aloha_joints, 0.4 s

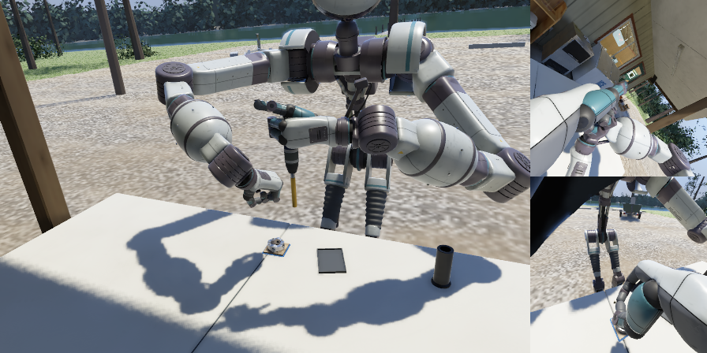R joints 115 36 -111 95 130 -90 -81, 552 -148 164, -29 -33 -90, -77 64 1, 0, tips 25 50 133, 28 66 135, 9 54 87. L joints 67 37 -38 112 103 -38 57, 656 -53 451, -38 -93 1, -92 38 7, 0, tips 84 -118 98, 32 -44 78, 7 -43 73. Torso joints 470. Base. Camera 1418 326 675, -81 -43 -39, -43 90 -8
[1.177, 0.653, -0.664, 1.959, 1.798, -0.662, 0.994, 0.00, 0.084, -0.118, 0.098, 0.032, -0.044, 0.078, 0.007, -0.043, 0.073, 2.003, 0.633, -1.929, 1.651, 2.261, -1.570, -1.409, 0.00, 0.025, 0.050, 0.133, 0.028, 0.066, 0.135, 0.009, 0.054, 0.087, 0.470, 0.000, 0.000, 0.000]

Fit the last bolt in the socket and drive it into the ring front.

[1.306, 0.535, -0.825, 1.972, 1.390, -0.552, 1.386, 0.00, 0.083, -0.118, 0.099, 0.032, -0.049, 0.074, 0.007, -0.048, 0.069, 1.943, 0.639, -1.918, 1.489, 2.443, -1.640, -1.338, 0.00, 0.024, 0.051, 0.132, 0.028, 0.065, 0.134, 0.009, 0.055, 0.086, 0.470, 0.000, 0.000, 0.000]
